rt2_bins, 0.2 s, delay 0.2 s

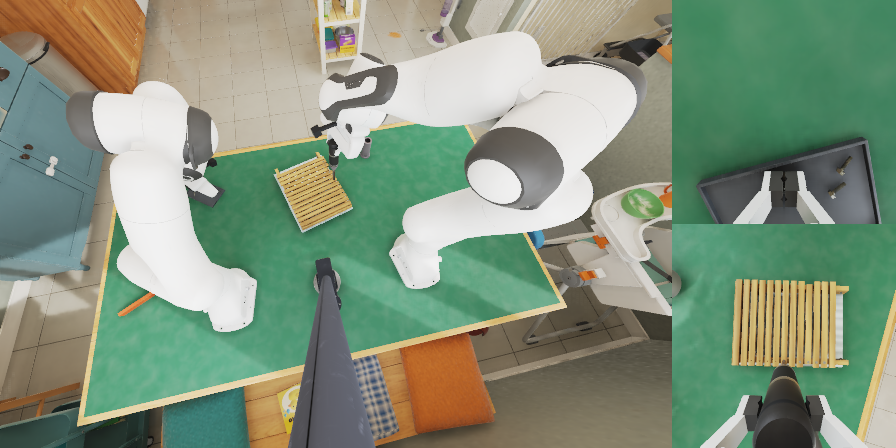R 421 -113 257, -12 39 -91, 96 29 0, 36. L 525 440 19, 11 -15 -98, -80 -60 0, 2. Camera -105 -11 887, 35 -7 -93, -21 -98 0

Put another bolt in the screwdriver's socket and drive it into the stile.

0 128 128 130 128 128 128 255 128 128 128 128 128 128 245
